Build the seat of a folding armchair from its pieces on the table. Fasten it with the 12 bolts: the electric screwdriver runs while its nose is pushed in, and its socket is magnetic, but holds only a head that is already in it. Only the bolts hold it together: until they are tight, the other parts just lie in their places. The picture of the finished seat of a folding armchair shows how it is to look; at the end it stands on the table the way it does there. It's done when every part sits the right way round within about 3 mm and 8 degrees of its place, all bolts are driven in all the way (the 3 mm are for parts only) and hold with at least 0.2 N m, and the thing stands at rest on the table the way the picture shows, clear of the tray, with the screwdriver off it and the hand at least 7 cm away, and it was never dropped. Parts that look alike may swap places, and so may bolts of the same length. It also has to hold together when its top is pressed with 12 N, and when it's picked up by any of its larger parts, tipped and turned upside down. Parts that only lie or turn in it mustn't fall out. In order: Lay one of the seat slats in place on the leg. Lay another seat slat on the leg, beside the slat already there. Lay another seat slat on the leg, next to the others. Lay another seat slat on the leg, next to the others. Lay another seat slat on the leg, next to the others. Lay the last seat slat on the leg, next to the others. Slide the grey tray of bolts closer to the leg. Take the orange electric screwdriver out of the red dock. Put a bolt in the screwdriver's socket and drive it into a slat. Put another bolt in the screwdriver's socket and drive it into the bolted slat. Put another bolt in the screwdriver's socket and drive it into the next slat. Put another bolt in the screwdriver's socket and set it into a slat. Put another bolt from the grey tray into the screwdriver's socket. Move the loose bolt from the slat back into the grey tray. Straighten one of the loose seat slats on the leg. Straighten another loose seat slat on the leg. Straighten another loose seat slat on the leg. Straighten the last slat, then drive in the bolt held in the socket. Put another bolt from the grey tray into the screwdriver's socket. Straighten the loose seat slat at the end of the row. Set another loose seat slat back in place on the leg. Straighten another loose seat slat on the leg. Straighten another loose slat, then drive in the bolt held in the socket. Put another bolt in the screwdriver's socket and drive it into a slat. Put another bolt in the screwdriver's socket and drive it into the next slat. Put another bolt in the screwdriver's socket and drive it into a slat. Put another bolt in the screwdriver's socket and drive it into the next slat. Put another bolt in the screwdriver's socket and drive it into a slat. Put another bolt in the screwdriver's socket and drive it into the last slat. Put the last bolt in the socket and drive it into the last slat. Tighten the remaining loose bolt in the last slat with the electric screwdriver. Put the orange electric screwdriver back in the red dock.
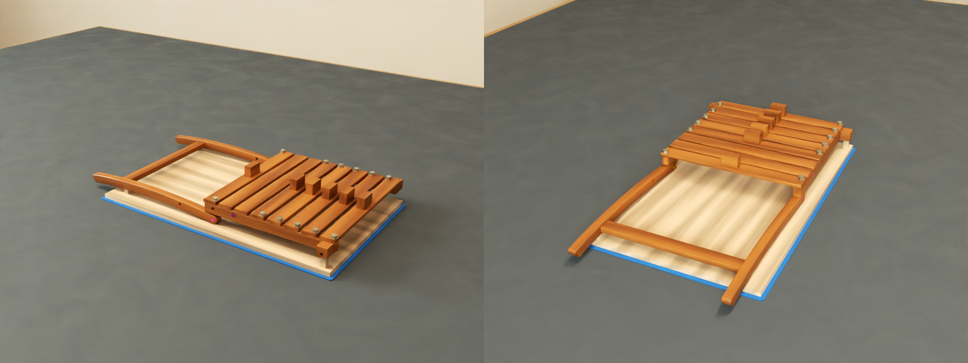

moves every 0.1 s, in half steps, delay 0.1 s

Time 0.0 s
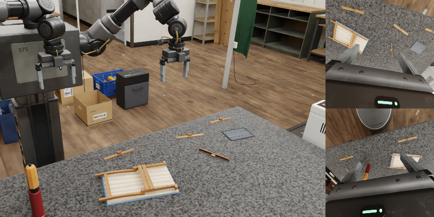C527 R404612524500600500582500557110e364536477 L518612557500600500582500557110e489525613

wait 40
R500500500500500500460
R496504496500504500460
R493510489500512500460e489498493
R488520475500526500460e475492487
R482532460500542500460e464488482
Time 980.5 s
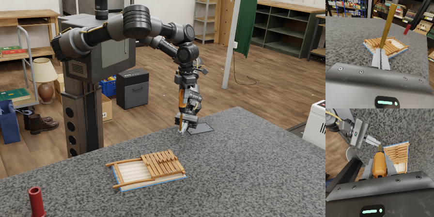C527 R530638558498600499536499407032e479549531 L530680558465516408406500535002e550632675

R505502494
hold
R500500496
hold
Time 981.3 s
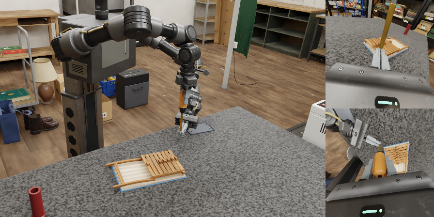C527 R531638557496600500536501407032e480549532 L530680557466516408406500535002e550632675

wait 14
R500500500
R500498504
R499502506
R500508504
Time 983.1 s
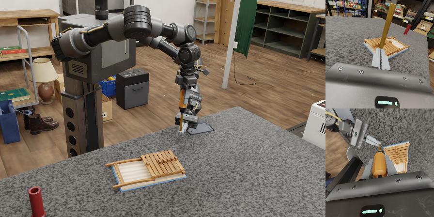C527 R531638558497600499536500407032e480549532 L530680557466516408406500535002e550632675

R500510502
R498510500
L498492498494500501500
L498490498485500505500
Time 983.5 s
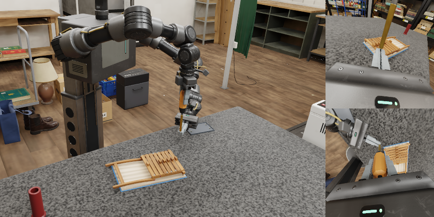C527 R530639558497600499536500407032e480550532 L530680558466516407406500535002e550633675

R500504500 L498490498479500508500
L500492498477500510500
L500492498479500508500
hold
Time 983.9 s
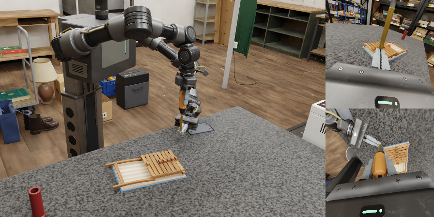C527 R531639558497600498536500407032e480550532 L530679557465503406406500535002e547638675

R498502500
R498496500
R498494502
hold
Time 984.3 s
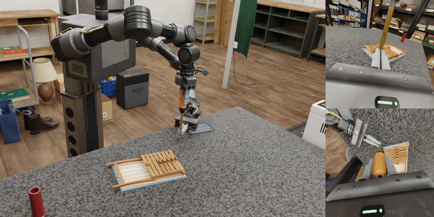C527 R530638558497600499536500407032e480549532 L530679557465500406406500535002e545640675

hold
hold
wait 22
L498498500500500500514
L498498500500500500510
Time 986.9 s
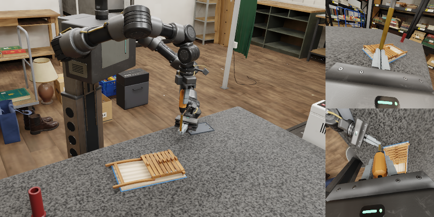C527 R530638558497600498536500407032e480549532 L530679557465500406406500535002e545640675

hold
hold
R500494500 L502502504
R500482500 L507504515
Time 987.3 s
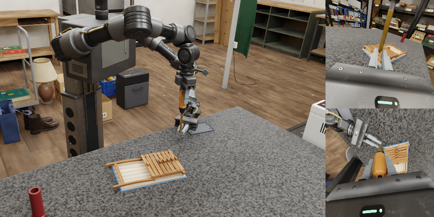C527 R530639558497600499536500407032e480549532 L530678557465500406406500535012e545640675

R498474498 L511508529502500498497
R493480493 L516512542511498495500
R482496482 L519512548525494492500e532450543
R463522464 L521508548544488486500
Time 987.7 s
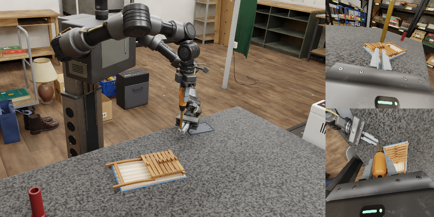C527 R529636557497600498536500407032e478547530 L532680563466505406406500534007e548636681

R447542448 L519506546558486482500
R434554439e463522428 L521504548568484479500
R432554441 L523504551572484481500
R443550452 L524506557572480483500e535382473
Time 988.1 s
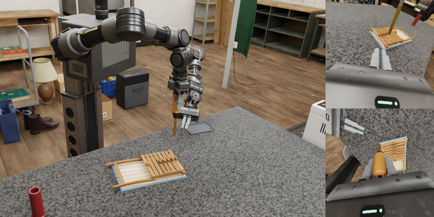C527 R521643548498600498536499407032e473550520 L536682571476539411403499526007e556620687

R458542462 L526512563572476487500
R474532475 L525516567571472491500
R483522484 L527520569571466495500
R490510495 L527526573568462499500
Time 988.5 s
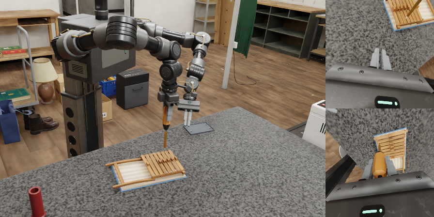C527 R512653540497600499536500407032e468556510 L541684585495582442400498506007e561595676

R496502500 L525530575564458502500
L522532577560456506500
L519530570555456510500
R500498500 L513530556545464511500
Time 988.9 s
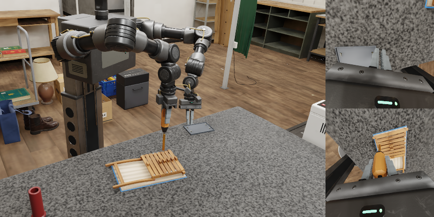C527 R511654539497600499536500407032e468556509 L546690600504598481403499477007e560589662

L506530537531474509500e488506457
L502532520518486506500
L501530508
L500518504
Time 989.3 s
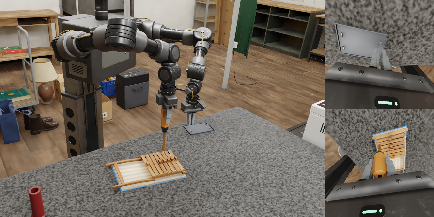C527 R511654539497600499536500407032e467556509 L548696607500600500407500462007e558592656

hold
hold
hold
hold
hold
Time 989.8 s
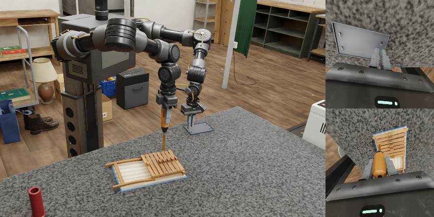C527 R511654539497600499536500407032e467556509 L548698607500600500407500462007e558592656

hold
hold
hold
hold
hold
L500500500
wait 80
R498498502 L500504498
R493500507 L500512496
R489502511 L501518494
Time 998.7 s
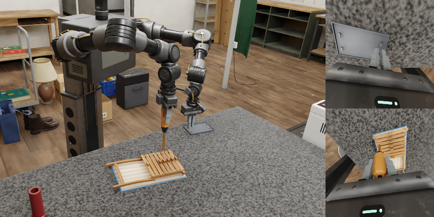C527 R511654539497600498536500407031e467556509 L548698607500600500407500462007e558593656

R487504511 L501520494
R487504509 L501518494
R493504507 L502512496
R498502504 L502508500
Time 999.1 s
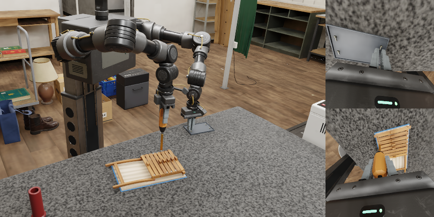C527 R508655541497600499536500407031e467557509 L548702606500600500407500462007e557596654

R500502502 L502504502
R500500500 L502504502
R502498500 L500504500
R502498500 L500506500
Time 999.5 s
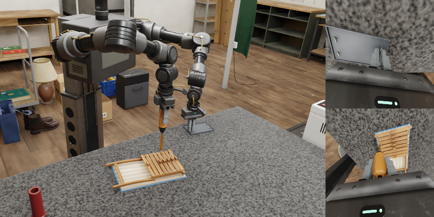C527 R508656542497600499536500407031e468558509 L549703606500600500407500462007e557597654

R502498502
R500498502 L500502502
R498498500
hold
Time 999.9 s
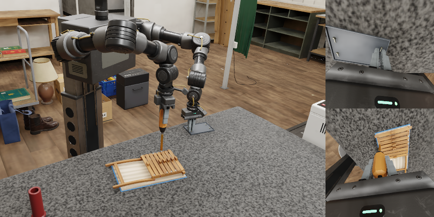C527 R509656542497600499536500407031e468558509 L549703606500600500407500462007e557597654

R498498498
R500496498
R502496500
R504498502
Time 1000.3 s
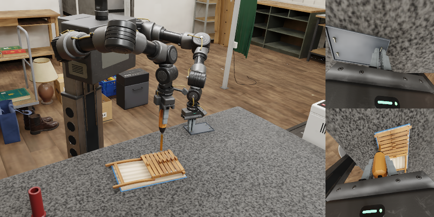C527 R508656541497600499536500407031e468558509 L549703606500600500407500462007e557597654

R504500504
R502500504
R498498504
hold
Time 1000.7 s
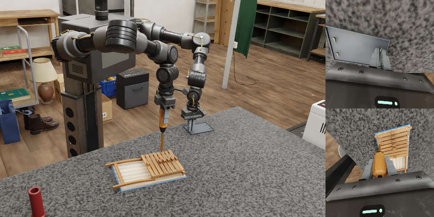C527 R509656542497600498536499407031e468558510 L549703606500600500407500462007e557597654

R498500500
R500500498
R502500496
hold
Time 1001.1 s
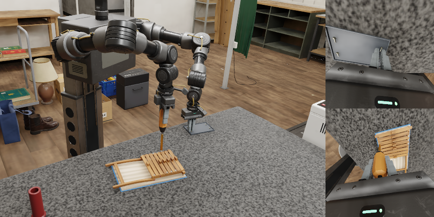C527 R509656542497600499536500407031e468558509 L549703606500600500407500462007e557597654

R504500500
hold
R502502504
R500502504
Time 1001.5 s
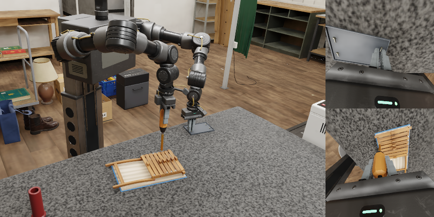C527 R509656542497600498536499407031e468558510 L549703606500600500407500462007e557597654

R498502502
hold
R498502498
hold
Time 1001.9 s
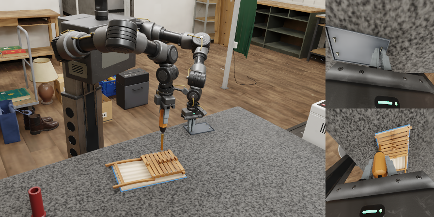C527 R509656542498600498536499407031e468558509 L549703606500600500407500462007e557597654

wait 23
L500502500500500500497
R500498500
R498496500
R496496498
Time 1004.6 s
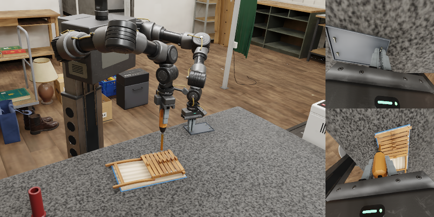C527 R509656542497600498536500407031e468558509 L549703606500600500407500462002e557597654

hold
hold
R502498500 L498502500500500500497
hold
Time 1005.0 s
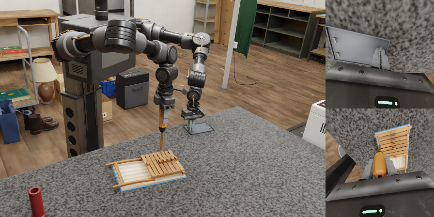C527 R508655542497600499536500407031e468558509 L549703606500600500407500462001e557597654

hold
R500500502 L498502500500500500505
R498498504
R496498502e500492502
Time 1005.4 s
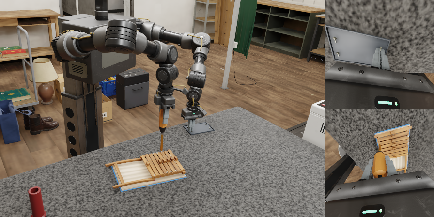C527 R509656542497600498536500407031e468558509 L549703606500600500407500462002e557597654

R496498498
R498498496
R500498498
R504498498
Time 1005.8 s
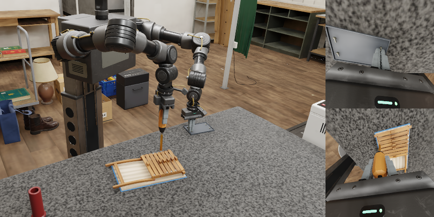C527 R508656541497600498536500407031e468557509 L549703606500600500407500462002e557597653

R506498501
R504498504
R499498506
R496498504
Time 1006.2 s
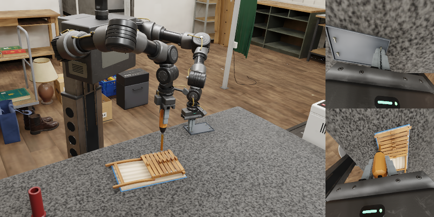C527 R509656542497600498536500407031e468557510 L549703606500600500407500462002e557597653

hold
hold
R500500498
R502500496
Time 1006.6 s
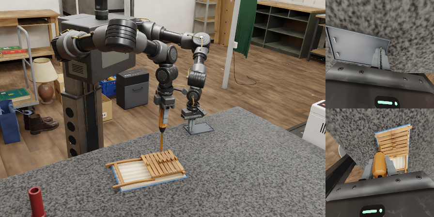C527 R508656542497600499536500407031e468557509 L549703606500600500407500462002e557597653

hold
R502500500
R502500502
R500502504
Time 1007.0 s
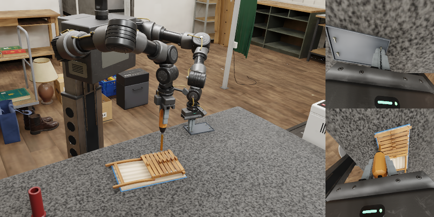C527 R509656542497600498536500407031e468557510 L549703606500600500407500462002e557597653

R498502504
R496502504
hold
R500502500
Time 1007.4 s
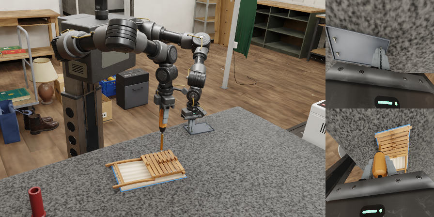C527 R508656542498600498536499407031e468557510 L549703606500600500407500462002e557597653

hold
hold
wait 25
R500504498 L500494502
L500482502
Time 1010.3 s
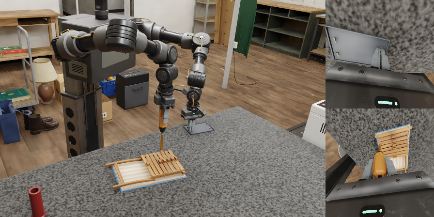C527 R508656542497600498536499407031e468557510 L549703606500600500407500462002e557597653

R502502498 L500466496496502500500
R502500500 L497452486492508497500
R502498500 L491448467481518494500
L479454446469530491500
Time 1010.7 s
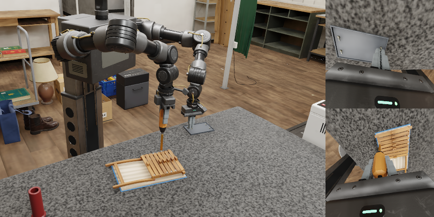C527 R509656542497600499536500407031e468557510 L548696604501600496406500466002e558591656

R500496498 L471460429457540492500
R500494498 L468462416448546493500
R500492498 L467462412442546496500e512522562
L466464414436542500500
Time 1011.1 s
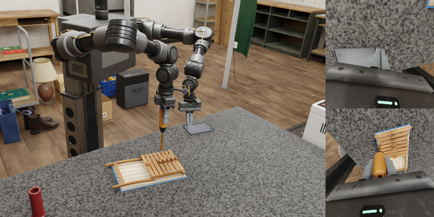C527 R509655542497600499536500407031e468556509 L543688590502594466400499493002e560592664

R500498500 L466468416431538505500
L468474422431532509500
R500498502 L469476425428528513500
L469482429428524517500
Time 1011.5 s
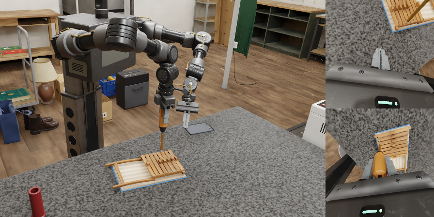C527 R509655542497600498536500407031e468556509 L537683575488574434401499516002e560601674

R498498502 L470488437430520517500e472610515
R498498502 L476490443434516517500
R498498502 L482494458446512517500
R498496502 L491496473461508512500
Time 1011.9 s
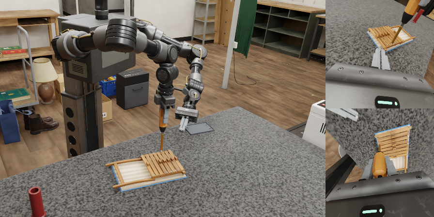C527 R509655542497600499536500407031e468557509 L531679561469531410405500532002e553626677

L493500485477506508500
hold
hold
hold
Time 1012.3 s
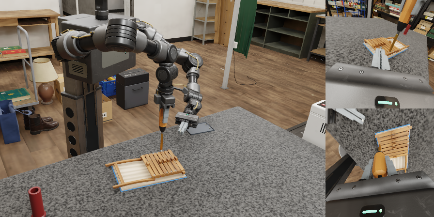C527 R508655542497600499536500407031e468557509 L530679558465516408406500535002e551631675

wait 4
R502496498
R505496494
R507494489
R510492485
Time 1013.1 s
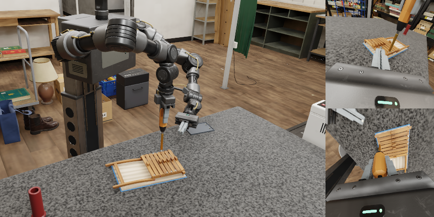C527 R509655541497600499536500407031e468557509 L530679558465516408406500535002e551631675

R509492487
hold
hold
hold
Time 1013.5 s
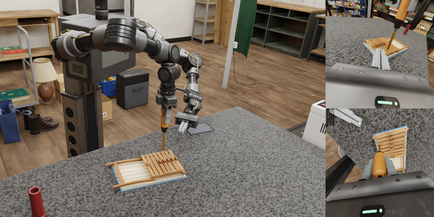C527 R511654539497600499536500407031e467556509 L530679558465516408406500535002e551631675

hold
hold
hold
hold
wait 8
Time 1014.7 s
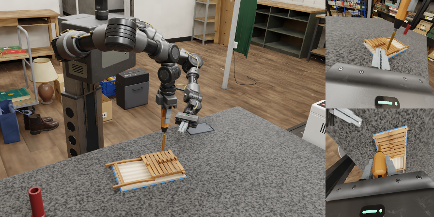C527 R511654539497600499536500407031e467556509 L530679558465516408406500535002e551631675

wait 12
R498496502
R493498505
R489500509
R487504511
R489504511
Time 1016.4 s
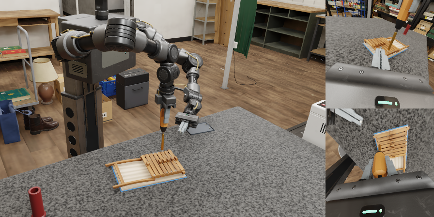C527 R509654541497600498536500407031e467556509 L530679558465516408406500535002e551631675

R493504507
R498502504
R500500500
R502498500
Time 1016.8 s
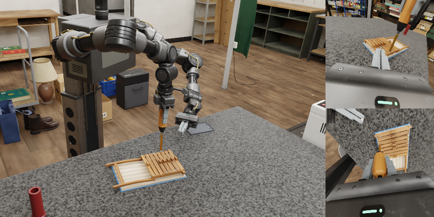C527 R508655542497600499536500407031e467557509 L530679558465516408406500535002e551631675

R502498500
R502498502
R500498502
R498498504
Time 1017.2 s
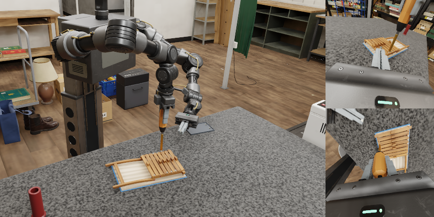C527 R509656542497600499536500407031e468557509 L530679558465516408406500535002e551631675

R496498502
R496498498
R496500496
R500500496
